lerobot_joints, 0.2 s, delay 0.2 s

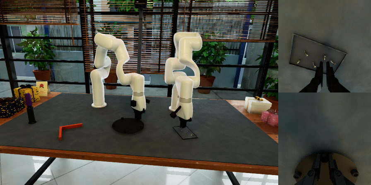R joints 73 15 -19 133 9 33 -92, 321 35 44, 0 0 -100, 64 77 0, 19. L joints -26 0 27 151 -3 30 -47, 416 326 50, -2 2 -100, -77 -64 0, 8. Camera 1378 136 528, -95 -9 -29, -10 100 2
{"right_j1.pos": 73.4, "right_j2.pos": 15.3, "right_j3.pos": -18.7, "right_j4.pos": 132.9, "right_j5.pos": 9.4, "right_j6.pos": 32.9, "right_j7.pos": -92.5, "right_grip.pos": 22, "left_j1.pos": -25.6, "left_j2.pos": 0.1, "left_j3.pos": 26.6, "left_j4.pos": 151.0, "left_j5.pos": -2.7, "left_j6.pos": 30.4, "left_j7.pos": -47.2, "left_grip.pos": 9}

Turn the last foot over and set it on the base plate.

{"right_j1.pos": 73.0, "right_j2.pos": 16.3, "right_j3.pos": -18.3, "right_j4.pos": 132.9, "right_j5.pos": 10.0, "right_j6.pos": 32.0, "right_j7.pos": -92.9, "right_grip.pos": 0, "left_j1.pos": -25.6, "left_j2.pos": 0.1, "left_j3.pos": 26.6, "left_j4.pos": 151.0, "left_j5.pos": -2.7, "left_j6.pos": 30.4, "left_j7.pos": -47.2, "left_grip.pos": 10}
